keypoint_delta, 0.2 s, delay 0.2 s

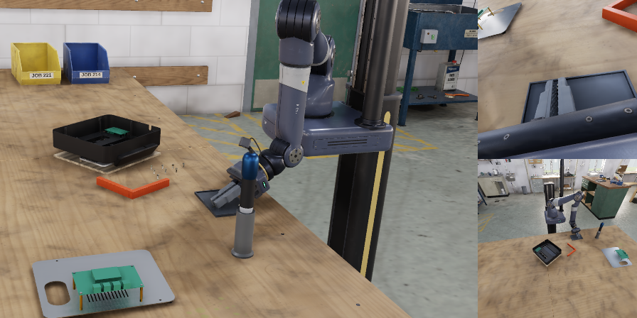R -2 647 1507, -74 47 -49, -55 0 84, 6. Base. Camera 664, 3 33 94, 100 -8 0

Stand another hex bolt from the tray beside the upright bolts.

R500493499498501506503501499
